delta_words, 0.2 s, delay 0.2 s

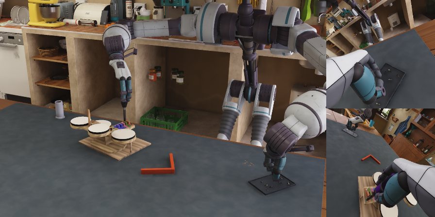R -174 589 1645, 0 100 -5, 26 -5 -96, 24, tips 22 36 153, 33 79 154, 9 81 154. L 415 758 1229, 4 100 3, -3 3 -100, 0, tips 24 -45 133, 27 -72 136, 9 -54 93. Base. Camera 1547, 0 37 93, 100 0 0

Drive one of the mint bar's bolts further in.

R left 1 away 1 ccw 17 close 15t501521494i499493498m500487495 L right 0i500500500m500499499 B500500500
